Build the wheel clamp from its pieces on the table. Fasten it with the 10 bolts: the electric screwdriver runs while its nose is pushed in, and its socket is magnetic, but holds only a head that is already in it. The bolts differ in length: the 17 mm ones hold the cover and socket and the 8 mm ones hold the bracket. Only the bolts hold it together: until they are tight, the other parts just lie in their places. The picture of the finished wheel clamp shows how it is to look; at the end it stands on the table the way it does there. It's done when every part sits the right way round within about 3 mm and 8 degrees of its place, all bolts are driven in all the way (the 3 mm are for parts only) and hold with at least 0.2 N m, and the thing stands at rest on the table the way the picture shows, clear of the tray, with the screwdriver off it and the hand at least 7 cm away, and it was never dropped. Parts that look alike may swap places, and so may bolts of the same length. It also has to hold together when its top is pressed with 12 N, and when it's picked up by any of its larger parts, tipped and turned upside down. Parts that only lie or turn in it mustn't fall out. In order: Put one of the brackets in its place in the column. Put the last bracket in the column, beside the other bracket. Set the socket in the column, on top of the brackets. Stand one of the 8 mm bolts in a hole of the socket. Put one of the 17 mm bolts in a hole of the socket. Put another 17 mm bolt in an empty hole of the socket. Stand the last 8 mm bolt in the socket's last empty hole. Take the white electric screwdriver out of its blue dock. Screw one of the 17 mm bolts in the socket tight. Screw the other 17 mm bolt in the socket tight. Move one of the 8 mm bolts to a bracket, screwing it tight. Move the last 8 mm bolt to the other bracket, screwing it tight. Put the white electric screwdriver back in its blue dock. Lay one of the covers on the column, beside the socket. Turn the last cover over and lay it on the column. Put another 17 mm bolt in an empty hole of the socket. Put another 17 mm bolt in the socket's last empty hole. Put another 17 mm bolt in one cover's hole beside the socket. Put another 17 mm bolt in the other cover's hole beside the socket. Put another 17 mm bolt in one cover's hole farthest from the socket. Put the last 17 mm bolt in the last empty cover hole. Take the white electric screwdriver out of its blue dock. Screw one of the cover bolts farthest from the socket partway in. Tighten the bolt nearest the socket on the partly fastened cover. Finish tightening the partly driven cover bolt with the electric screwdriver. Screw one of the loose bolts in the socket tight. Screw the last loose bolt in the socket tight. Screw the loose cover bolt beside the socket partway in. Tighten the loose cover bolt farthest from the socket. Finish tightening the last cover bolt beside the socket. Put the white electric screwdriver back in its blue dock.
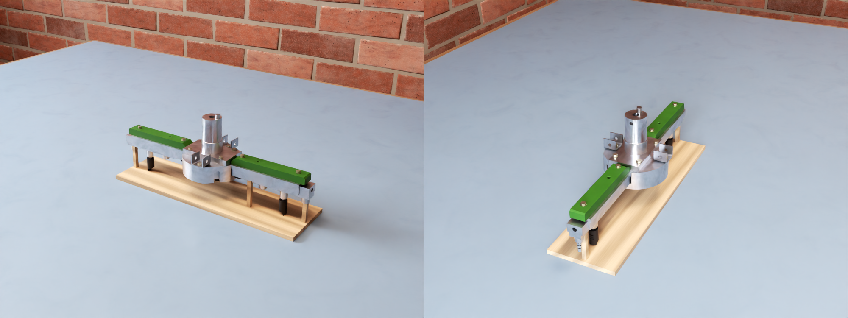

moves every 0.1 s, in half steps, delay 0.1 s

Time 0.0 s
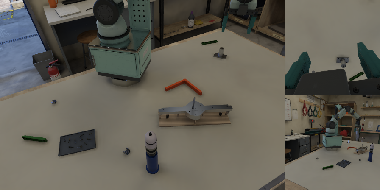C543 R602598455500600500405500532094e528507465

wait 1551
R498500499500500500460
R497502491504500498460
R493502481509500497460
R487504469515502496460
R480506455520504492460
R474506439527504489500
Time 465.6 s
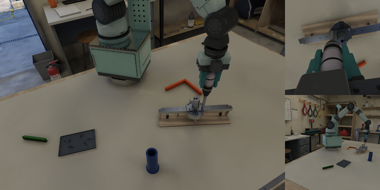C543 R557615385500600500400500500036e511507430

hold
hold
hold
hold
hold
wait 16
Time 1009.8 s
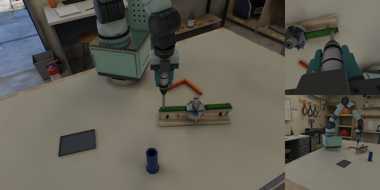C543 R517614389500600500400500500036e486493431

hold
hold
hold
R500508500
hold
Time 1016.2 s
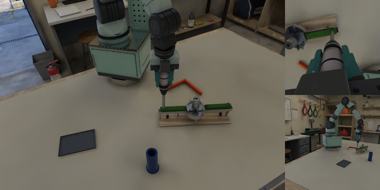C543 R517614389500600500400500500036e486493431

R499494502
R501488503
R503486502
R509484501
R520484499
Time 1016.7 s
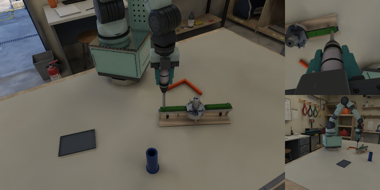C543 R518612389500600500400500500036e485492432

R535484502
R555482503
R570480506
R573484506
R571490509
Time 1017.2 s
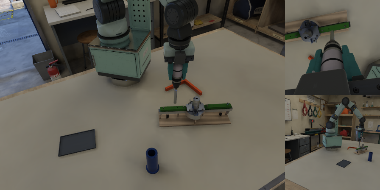C543 R531607390500600500400500500036e489493434

R559496508
R547496505
R529498503
R515500503
R504500501
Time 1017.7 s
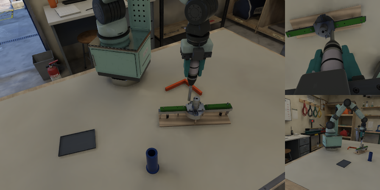C543 R544607392500600500400500500036e497496433

hold
hold
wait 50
R500502500
R499506502
R499510504
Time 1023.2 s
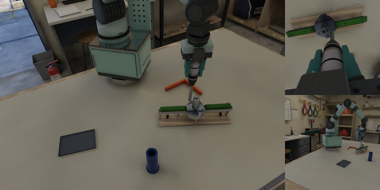C543 R544608392500600500400500500036e497496433

R499510504
R499508502
R500506500
R500506500
R500504500
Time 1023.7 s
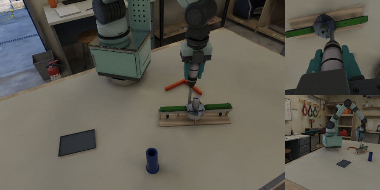C543 R544610393500600500400500500036e498497432

R500502500
R500502500
hold
R500500500
R500500500
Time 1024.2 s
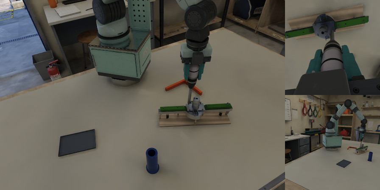C543 R544611393500600500400500500036e498498432

R500502500
hold
R499500502
R500502500
hold
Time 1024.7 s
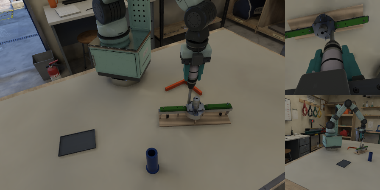C543 R544612393500600500400500500036e499498432

R501502498
R500498500
hold
hold
hold
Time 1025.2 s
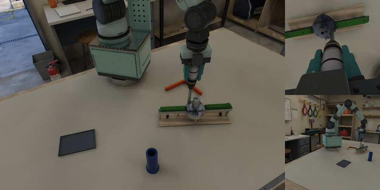C543 R544612393500600500400500500036e499498432

hold
hold
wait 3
R500500500
hold
R499502502
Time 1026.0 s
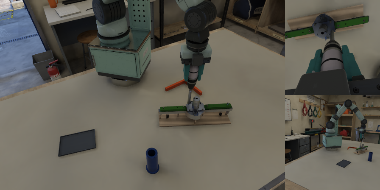C543 R544612393500600500400500500036e499498432

hold
R502500501
R502500501
hold
R499500502
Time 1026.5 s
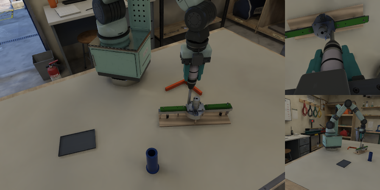C543 R544612393500600500400500500036e499498432

hold
hold
hold
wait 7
R500504500500500500500
hold
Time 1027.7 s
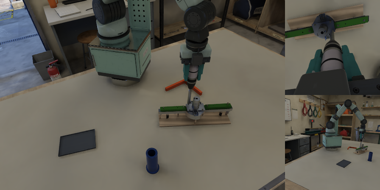C543 R544612393500600500400500500036e499498432

R500506500
hold
R500506500
hold
R500506500
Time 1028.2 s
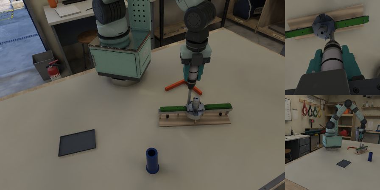C543 R544613393500600500400500500036e499498432

hold
R500506500
R500508500
hold
hold
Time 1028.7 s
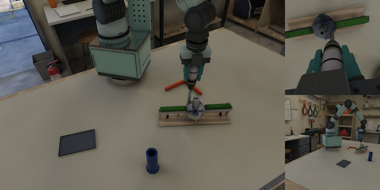C543 R544613393500600500400500500036e499498432

hold
hold
hold
R500508500
hold
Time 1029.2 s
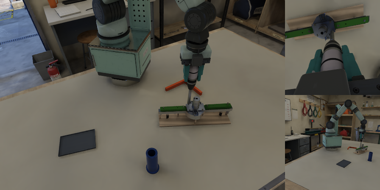C543 R544613393500600500400500500036e499498432

hold
hold
hold
hold
R500508500
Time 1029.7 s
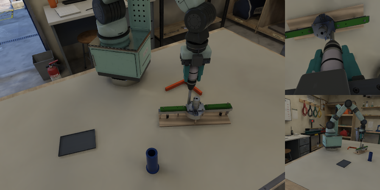C543 R544614393500600500400500500036e499499432

hold
hold
hold
hold
hold
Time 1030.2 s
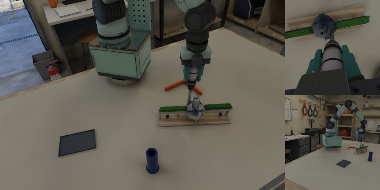C543 R544614393500600500400500500036e500499432

hold
R500508500
hold
hold
hold
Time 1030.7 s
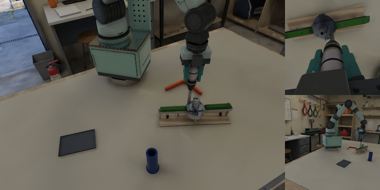C543 R544614393500600500400500500036e500499432

hold
hold
R500508500
hold
hold
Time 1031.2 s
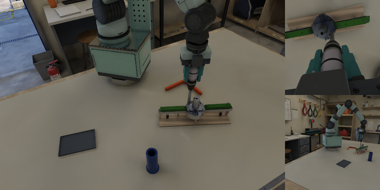C543 R544614393500600500400500500036e500499431

hold
hold
hold
hold
hold
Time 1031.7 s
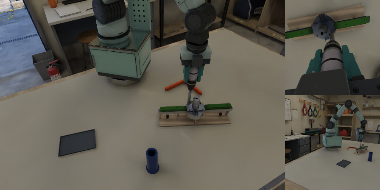C543 R544614393500600500400500500036e500499431

hold
hold
hold
hold
hold
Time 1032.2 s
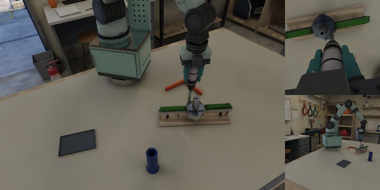C543 R544614393500600500400500500036e500499431

R500508500
hold
hold
hold
hold
